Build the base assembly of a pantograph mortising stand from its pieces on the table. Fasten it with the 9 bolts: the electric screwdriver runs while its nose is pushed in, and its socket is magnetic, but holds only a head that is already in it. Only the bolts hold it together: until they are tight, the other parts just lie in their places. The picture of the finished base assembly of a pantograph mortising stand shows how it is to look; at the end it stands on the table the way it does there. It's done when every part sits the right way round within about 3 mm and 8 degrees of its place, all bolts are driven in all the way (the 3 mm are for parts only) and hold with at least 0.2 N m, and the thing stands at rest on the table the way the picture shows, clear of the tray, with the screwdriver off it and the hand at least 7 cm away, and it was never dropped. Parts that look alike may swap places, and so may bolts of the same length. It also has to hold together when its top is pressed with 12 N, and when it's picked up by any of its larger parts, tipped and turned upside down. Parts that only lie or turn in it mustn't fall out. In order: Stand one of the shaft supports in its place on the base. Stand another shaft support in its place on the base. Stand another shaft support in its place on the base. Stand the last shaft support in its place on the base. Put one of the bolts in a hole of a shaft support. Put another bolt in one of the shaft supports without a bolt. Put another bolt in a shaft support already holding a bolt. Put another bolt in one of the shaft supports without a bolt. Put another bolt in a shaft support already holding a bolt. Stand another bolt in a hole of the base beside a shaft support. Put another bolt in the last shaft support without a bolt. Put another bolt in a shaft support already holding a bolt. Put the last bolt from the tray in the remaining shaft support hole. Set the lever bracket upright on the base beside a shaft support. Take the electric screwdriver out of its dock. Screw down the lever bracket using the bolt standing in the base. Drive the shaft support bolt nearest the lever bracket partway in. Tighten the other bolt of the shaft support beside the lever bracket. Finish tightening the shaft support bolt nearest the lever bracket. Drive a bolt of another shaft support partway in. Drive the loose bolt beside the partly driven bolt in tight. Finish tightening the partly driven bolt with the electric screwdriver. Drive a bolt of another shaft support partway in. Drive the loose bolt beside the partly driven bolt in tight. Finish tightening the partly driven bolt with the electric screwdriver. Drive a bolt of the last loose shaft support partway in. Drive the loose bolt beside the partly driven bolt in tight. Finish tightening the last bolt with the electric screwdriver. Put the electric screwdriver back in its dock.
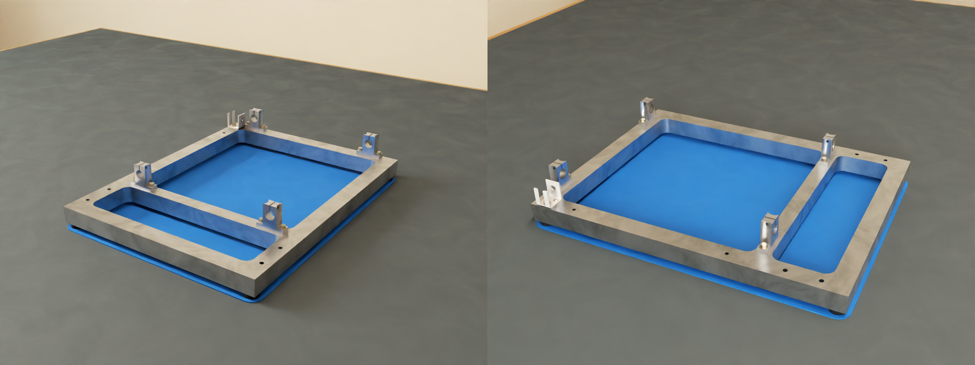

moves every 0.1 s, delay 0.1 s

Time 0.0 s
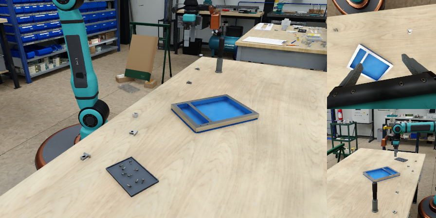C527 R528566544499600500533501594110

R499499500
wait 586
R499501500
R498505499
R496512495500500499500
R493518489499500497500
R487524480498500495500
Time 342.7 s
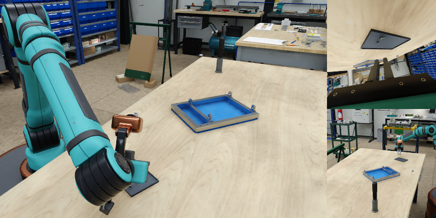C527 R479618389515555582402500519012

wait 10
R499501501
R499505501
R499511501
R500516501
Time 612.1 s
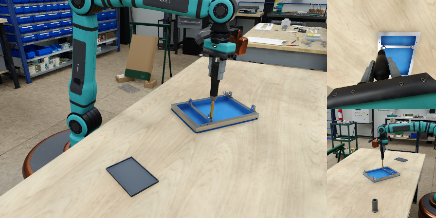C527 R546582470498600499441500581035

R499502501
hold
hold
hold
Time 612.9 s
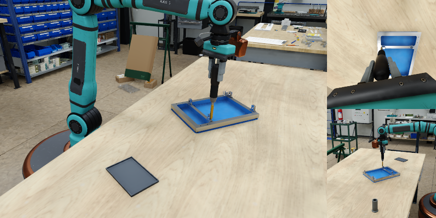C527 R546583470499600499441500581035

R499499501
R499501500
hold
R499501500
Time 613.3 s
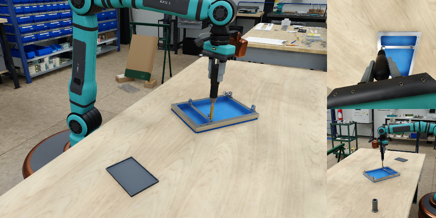C527 R546584470499600499441500581035

R500500500
hold
R501500499
hold
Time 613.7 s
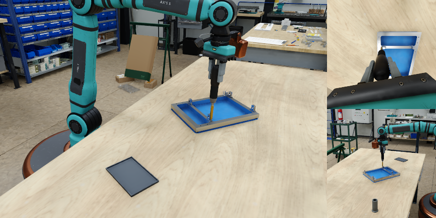C527 R546584470498600499441499581035

R500502500
R500504500
R500505501
hold
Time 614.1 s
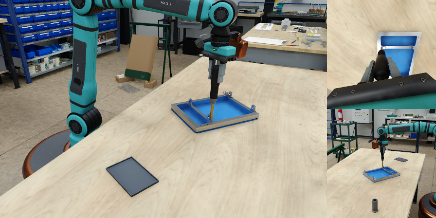C527 R546585470498600500441499581035

R500504501
hold
R499504500
hold
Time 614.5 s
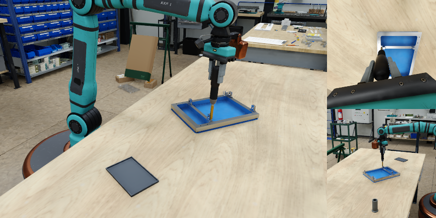C527 R546585470498600499441499581035

hold
R500503499
hold
hold
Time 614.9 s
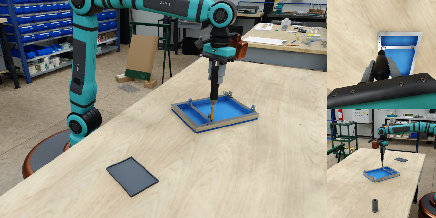C527 R546585469499600499441500581035

R499503500
R499503501
hold
R498503502
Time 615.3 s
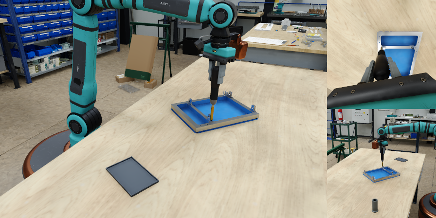C527 R546585469499600499441500581035

hold
hold
R499500500
R499498500
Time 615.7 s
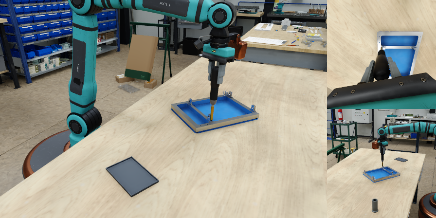C527 R546585470499600499441501581035

R499497500
R499498500
hold
hold
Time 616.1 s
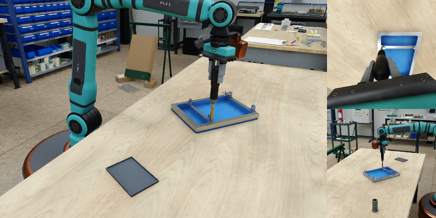C527 R546585470499600499441500581035

hold
hold
hold
hold
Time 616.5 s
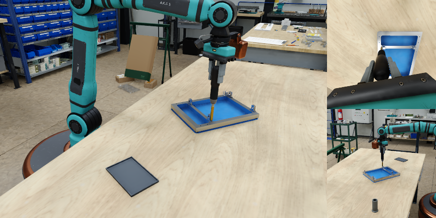C527 R546585469499600499441500581035

hold
hold
hold
hold
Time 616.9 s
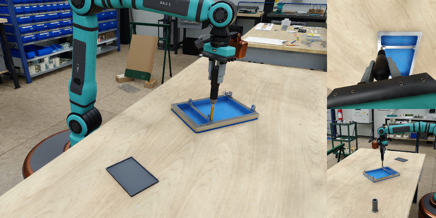C527 R546585469499600499441500581035

R499497500
R499492500
R499483500
R499472500
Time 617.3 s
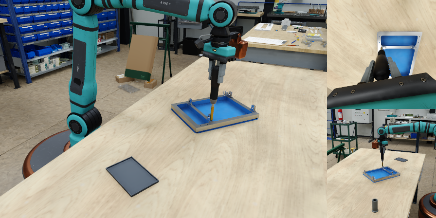C527 R546584469499600499441500581035

R497469506
R496473513
R494483517
R494491516
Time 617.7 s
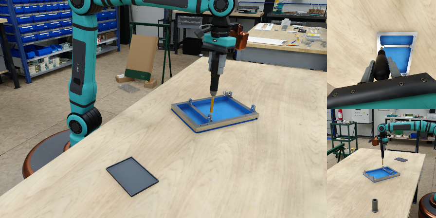C527 R546576471499600499441500581035

R495497511
hold
hold
hold
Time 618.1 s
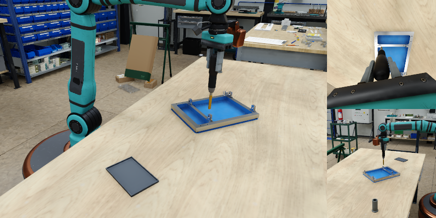C527 R544575475499600499441500581035

hold
hold
hold
hold
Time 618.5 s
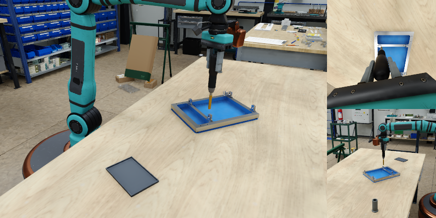C527 R544575475499600499441500581035

hold
hold
hold
hold
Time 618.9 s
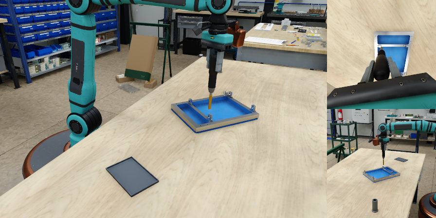C527 R544575475499600499441500581035

hold
hold
hold
hold
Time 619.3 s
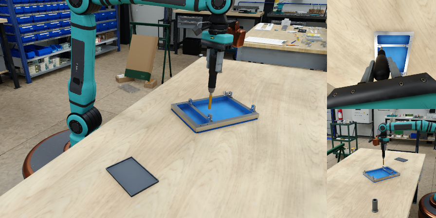C527 R544575475499600499441500581035

hold
hold
hold
hold
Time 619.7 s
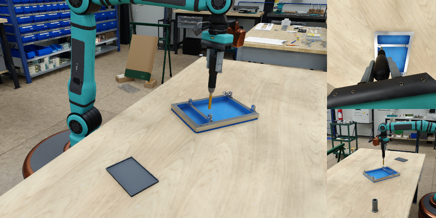C527 R544575475499600499441500581035

hold
hold
hold
hold
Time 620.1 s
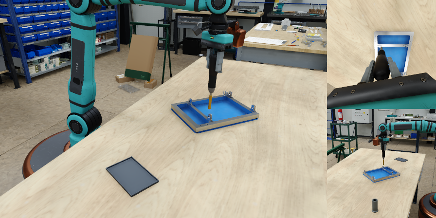C527 R544575475499600499441500581035

hold
hold
hold
hold
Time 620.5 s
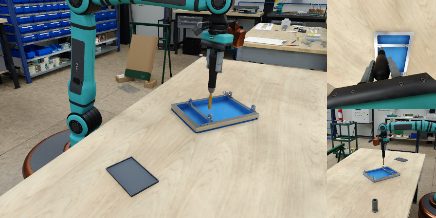C527 R544575475499600499441500581035

hold
hold
hold
hold
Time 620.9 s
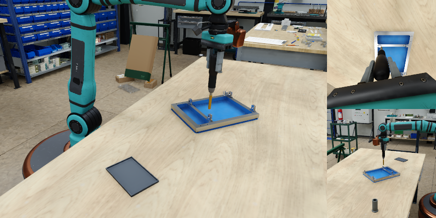C527 R544575475499600499441500581035

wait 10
R499498501
R498500501
R497502501
R497504501
R497505501
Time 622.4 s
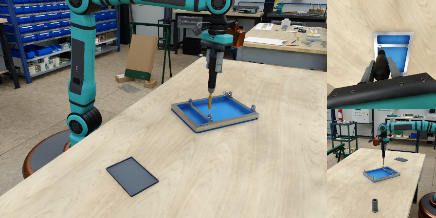C527 R544576475499600499441500581035

R499505501
R499505501
R499505501
R499505501
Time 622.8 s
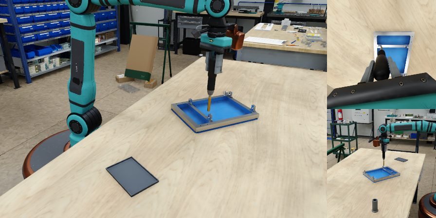C527 R544578475499600499441500581035

R499505500
R500505500
R500505499
R500505500
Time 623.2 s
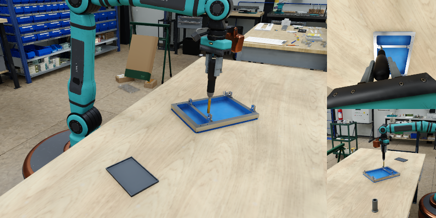C527 R544581475499600499441500581035

R500504500
R499503500
R499502500
hold
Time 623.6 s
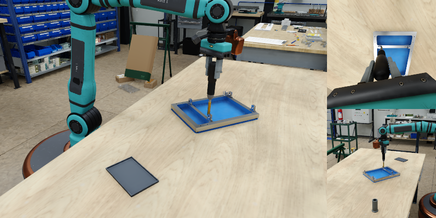C527 R544583475499600499441500581035

hold
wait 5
R499499500
R499500500
R499501500
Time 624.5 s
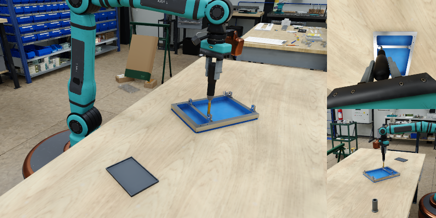C527 R544583475499600499441500581035

hold
R499500501
hold
R499500500
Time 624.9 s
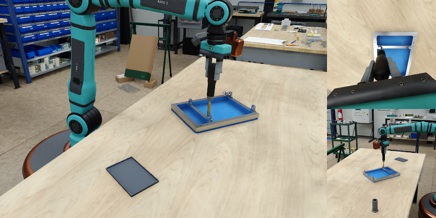C527 R544584475499600499441500581035

hold
R499502500
R499503500
R499504500
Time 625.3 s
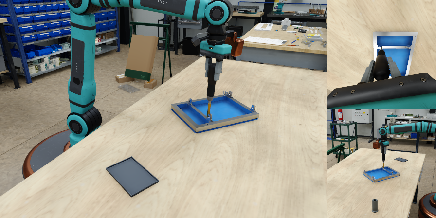C527 R544584475499600499441500581035

R500504501
R499504501
hold
hold
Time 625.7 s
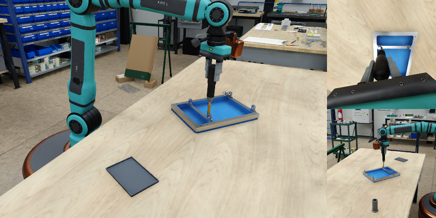C527 R544585475499600499441500581035

R498502500
hold
R499502499
hold
